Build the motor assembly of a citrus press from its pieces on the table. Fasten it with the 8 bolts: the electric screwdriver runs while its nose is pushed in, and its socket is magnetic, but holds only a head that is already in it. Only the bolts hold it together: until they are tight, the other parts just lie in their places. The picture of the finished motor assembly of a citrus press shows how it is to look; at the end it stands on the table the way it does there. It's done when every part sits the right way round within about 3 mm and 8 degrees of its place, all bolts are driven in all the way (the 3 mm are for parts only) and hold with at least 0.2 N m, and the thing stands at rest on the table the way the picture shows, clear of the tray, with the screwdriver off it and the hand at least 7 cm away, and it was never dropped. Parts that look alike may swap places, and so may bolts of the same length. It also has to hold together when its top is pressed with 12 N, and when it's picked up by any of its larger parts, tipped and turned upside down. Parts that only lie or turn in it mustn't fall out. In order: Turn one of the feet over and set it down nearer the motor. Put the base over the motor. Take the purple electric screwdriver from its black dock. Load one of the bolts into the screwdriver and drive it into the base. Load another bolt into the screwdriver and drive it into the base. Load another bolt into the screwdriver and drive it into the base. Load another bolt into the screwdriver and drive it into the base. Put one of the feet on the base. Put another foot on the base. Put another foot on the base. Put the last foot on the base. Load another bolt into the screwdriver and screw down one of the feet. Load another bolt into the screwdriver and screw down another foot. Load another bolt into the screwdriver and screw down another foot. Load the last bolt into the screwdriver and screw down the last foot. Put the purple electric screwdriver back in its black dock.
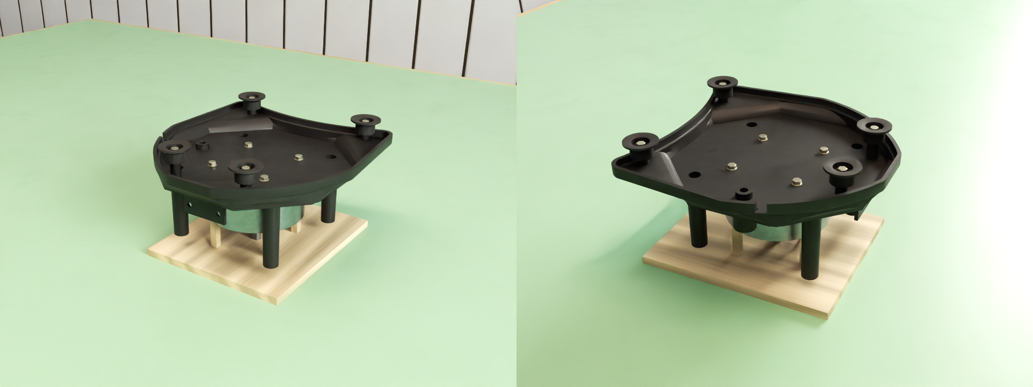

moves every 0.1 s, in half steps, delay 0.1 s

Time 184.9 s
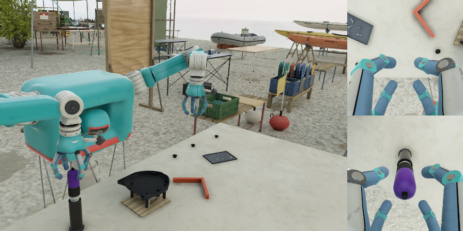C519 R427619452499600500430499429065t500461623i539500623m500539623r460500623e364565416 L526596552500600500512500401039t500526623i526500623m500474623r474500623e525547625

R497552501
R499540502e502514497
R499528502
R499520502
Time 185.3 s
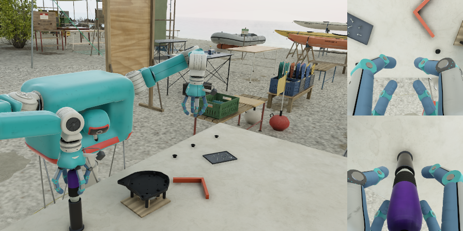C519 R427629452499600500430500429065t500461623i539500623m500539623r460500623e365569416 L526596552500600500512500401039t500526623i526500623m500474623r474500623e525547625

R500514500
R500508500
hold
hold
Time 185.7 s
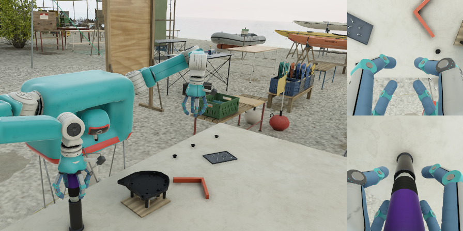C519 R427632452499600500430500429065t500461623i539500623m500539623r461500623e365570415 L526596553500600500512500401039t500526623i526500623m500474623r474500623e525547625

Rt500504500i496500500m500496500r504500500
Rt500508500i493500500m500493500r508500500
Rt500509498i486500497m500486497r514500497
Rt500522492i469500488m500469488r531500487
Rt500532484i457500474m500457474r543500473
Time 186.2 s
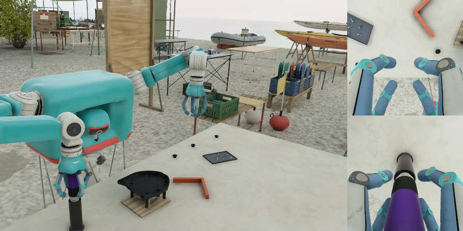C519 R427632452499600500430500429030t500477619i521500619m500521619r478500619e365570415 L526596552500600500512500401039t500526623i526500623m500474623r474500623e525547625

Rt500527486i465500478m500465478r535500478
Rt500517493i475500487m500475487r526500486
Rt500516492i474500486
Rt500522487i467500477m500468477r534500476
Rt500524485i466500475m500466475r535500474
hold
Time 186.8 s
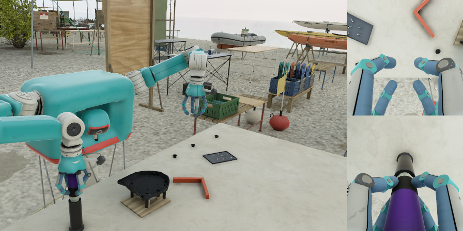C519 R427632452499600500430500429028t500478620i521500619m500520619r479500619e365570415 L526596552500600500512500401039t500526623i526500623m500474623r474500623e525547625

Ri466500475
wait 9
Ri466501475
Rt500523486i466501475
Ri466501475
Ri466501475
Ri466501475
Ri466501475
Ri466501475r535501475
Ri466501475r535501475
Ri466501474r535501474
Ri466501474r535501474
Ri466501474r535501474
Ri466501474r535501474
Ri466501474r535501474
Ri466501474r535501474
Ri466501474r535501474
Ri466501474r535501474
Ri466501474r535501474
Ri466501474r535501474
Ri466501474r535501474
Ri466501474r535501474
Ri466501474r535501474
Ri466502474r535502474
Ri466502474r535502474
Ri466502474r535502474
Ri466502474r535502474
Ri466502474r535502474
Ri466502474r535502474
Ri466502474r535502474
Ri466502474r535502474
Ri466502474r535502474
Ri466502474r535502474
Ri466502474r535502474
Ri466502474r535502474
Ri465502474r535502474
Ri465502474r535502474
Ri465502474r535502474
Ri466502474r535502474
Ri466502474r535502474
Ri466502474m500466474r535502474
Ri466502474r535502474
Ri466502474r535502474
Ri466502474r535502474
Ri466502474r535502474
Ri465502474r535502474
Ri465502474r535502474
Ri465502474r535502474 E508499
Ri465503474r535503474 E532496
Ri465503474r535503474 E565491
Rt500523487i465503474r535503474 E596487
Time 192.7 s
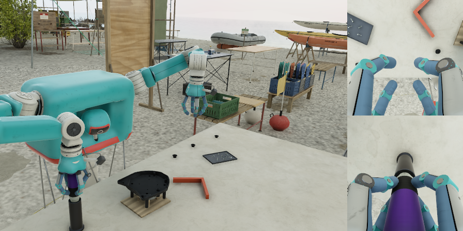C519 R427632452499600500430500429028t500478620i521500619m500520619r479500619e365570415 L526596552500600500512500401039t500526623i526500623m500474623r474500623e525547625

Ri465503474r535503474 E615484
R499498501i465503474r535503474 E616484
Ri465503474r535503474 E598487
Ri465503474r535503474 E565492
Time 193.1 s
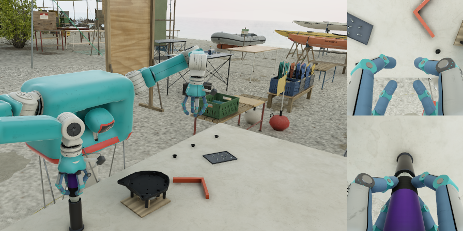C519 R427632452500600500430500429028t500478620i521500619m500520619r479500620e365570415 L526596552500600500512500401039t500526623i526500623m500474623r474500623e525547625

Ri465503474r535503474
Ri465503474r535503474
Ri465503474r535503474
Ri465503474r535503474
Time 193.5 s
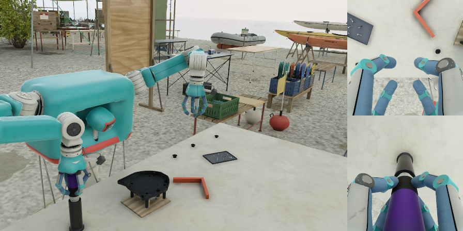C519 R427632452500600500430500429028t500478620i521500619m500520619r479500620e365570415 L526596552500600500512500401039t500526623i526500623m500474623r474500623e525547625

Ri465503474r535503474
Ri465503474r535503474
Ri465503474r535503474
Ri465503474r535503474
Ri465503474r535503474
Ri465503474r535503474
Ri465503474r535503474
Ri465503474r535503474 Lt500502501i503500501m500498501r497500501
Ri465503474r535503474 Lt500512503i517500503m500488503r483500504
Rt500522487i465503474r535503474 Lt500528504i540500501m500472504r457500500
Ri465503474r535503474 Lt500536501i560500488m500461500r440500488
Ri465503474r535503474 Lt500531497i552500482m500465497r449500482
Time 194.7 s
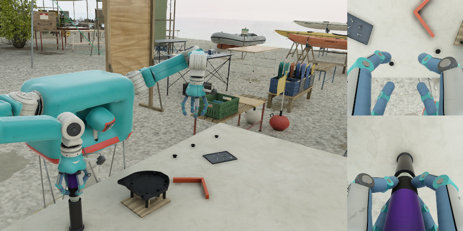C519 R427632452500600500430500429028t500478620i521500619m500520619r479500619e365570415 L526596552500600500512500401077t500546627i552500627m500455627r446500627e525547625

Ri465503474r535503474 Lt500520496
Ri465503474r535503474 Lt500510497r486500490
Ri465503474r535503474 Li506500495r494500496
Ri465503474r535503474
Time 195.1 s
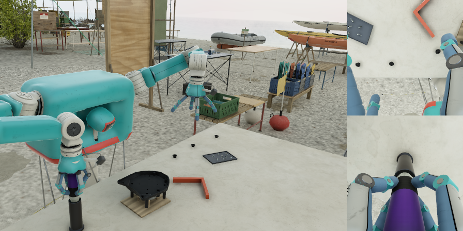C519 R427632452500600500430500429028t500478620i521500619m500520619r479500619e365570415 L526596552500600500512500401126t500572624i594500610m500428624r405500609e525547625

Ri465503474r535503474 Li502500499
Ri465503474r535503474 Lr500500499
Ri465503474r535503474
Ri465503474r535503474 Lr498500498
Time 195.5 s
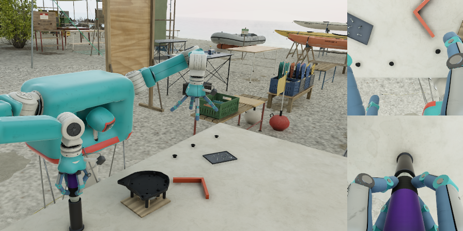C519 R427632452500600500430500429028t500478620i521500619m500520619r479500619e365570415 L526596552500600500512500401126t500573623i596500608m500427624r408500612e525547625

Ri465503474r535503474 Lr498500498
Ri465503474r535503474 Lr498500498
Ri465503474r535503474
Ri465503474r535503474 Lr498500498
Ri465503474r535503474 Lr498500498
Ri465503474r535503474 Lr498500498
Ri465503474r535503474 Lr498500498
Ri465503474m499465473r535503474 Lr498500498
Ri465503474r535503474
Rt500522488i465503474r535503474
Ri465503474r535503474 Lr496500497
Ri465503474r535503474
Ri465503474r535503474
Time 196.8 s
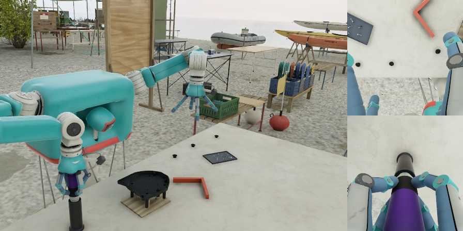C519 R427632452500600500430500429028t500478620i521500619m500520619r479500620e365570415 L526596552500600500512500401126t500573623i596500608m500427624r407500612e525547625

Ri465503474r535503474 Lr497500497
Ri465503474r535503474 Lr497500497
Ri465503474r535503474 Lr497500497
Ri465503474r535503474
Ri465503474r535503474
Ri465503474r535503474
Ri465503474r535503474
Ri465503474r535504474
Ri465503474r535504474
Ri465503474r535504474
Ri465504474r535504474
Ri465504474r535504474
Ri465504474r535504474
Ri465504474m499465473r535504474
Ri465504474m499465473r535504474
Ri465504474m499465473r535504474
Ri465504474m499465473r535504474
Ri465504474m499465473r535504474
Ri465504474m499465473r535504474
Ri465504474m499465473r535504474
Ri465504474m499465473r535504474
Ri465504474m499465473r535504474
Ri465504474m499465473r535504474
Ri465504474m499465473r535504474
Ri465504474m499465473r535504474
Ri465504474r535504474
Ri465504474r535504474
Rt500521488i465504474r535504474
Ri465504474r535504474
Ri465504474r535504474
Ri465504474r535504474
Ri465504474r535504474
Ri465504473m499465472r535504474
Ri465504473m499465472r535504474
Ri465504473m499465472r535504473
Ri465504473m499465472r535504473
Ri465504473m499465472r535504473
Ri465504473m499465472r535504474
Ri465504473m499465472r535504474
Ri465504473m499465472r535504473
Ri465504473m499465472r535504473
Ri465504473m499465472r535504473
Ri465504473m499465472r535504473
Ri465504473m499465472r535504473
Ri465504473m499465472r535504473
Ri465504473m499465472r535504473
Ri465504473m499465472r535504473
Ri465504473m499465472r535504473
Ri465504473m499465472r535504473
Ri465504473m499465472r535504473
Ri465504473m499465472r535504474
Ri465504473m499465472r535504474
Ri465504473m499465472r535504473
Ri465504473m499465472r535504473
Ri465504473m499465472r535504473
Ri465504473m499465472r535504473
Ri465504473m499465472r535504473
Ri465504473m499465472r535504473
Ri465504474m499465472r535504474
Ri465504474m499465472r535504474
Ri465504473m499465472r535504473
Ri465504473m499465472r535504474
Ri465504473m499465472r535504474
Ri465504474m499465472r535504474
Ri465504474m499465472r535504474
Ri465504473m499465472r535504474
Ri465504473m499465472r535504474
Ri465504473m499465472r535504474
Rt500521489i465504474m499465472r535504474 L501498502t500498500m500502500r497500497
Ri465504474m499465472r535504474 L504506507500496500500t500494502i499500501m500509502r498500498
Ri465504474m499465472r535504474 L511518515500490500500t500486504i497500503m500521505r500500499
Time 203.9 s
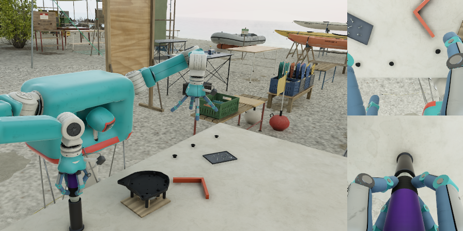C519 R427632452500600500430500429028t500478620i521500619m500520619r479500620e365570415 L526597553500600500512500401126t500572623i596500608m500429624r407500611e525547625

Ri465504473r535504473 L521536527500482500500t500473504i495500504m500539503r501500501
Ri465504473r535504473 L533552538500474500500t500471502i494500505m500543499r503500503
Ri465504473r535504473 L540564548500470500500t500470497i495500504m500544490r504500503
Ri465504473r535504473 L541568552500468500500t500478494i495500504m500529488r506500504
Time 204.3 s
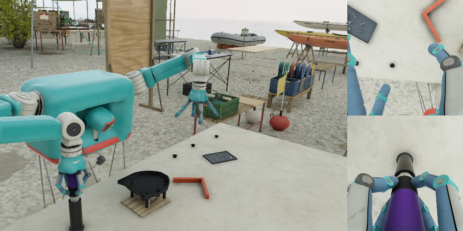C519 R427632452500600500430500429028t500478620i521500619m500520619r479500619e365570415 L531606559499600500527501404059t500542627i591500613m500470627r410500614e524552632

Ri466504473r535504473 L541568552500468500500t500474486i495500504m500526479
Ri465504473r535504473 L543566550499468498500t500508494i506500495m500480494r491500493
Ri465504473r535504473 L545566549499466498500i506500495m500469503
Ri465504473r535504473 L543566550500466500500t500512500m500480500r492500494
